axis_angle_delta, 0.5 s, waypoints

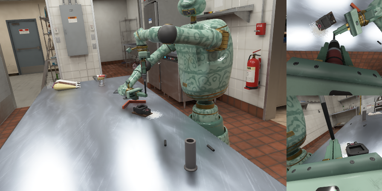R 434 -7 96, -48 88 0, 88 48 -1, 1. L 431 1 255, 0 0 -100, -21 -98 0, 34. Base. Camera 785 1241 480, -25 -93 -28, -96 28 -8

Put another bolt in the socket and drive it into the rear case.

right position: 0.0 0.0 0.1; rotation: 0.88 0.47 0.05 0.3; gripper: 0.0
left position: 0.0 0.0 -0.1; rotation: -0.12 -0.03 -0.99 4.4; gripper: 2.4
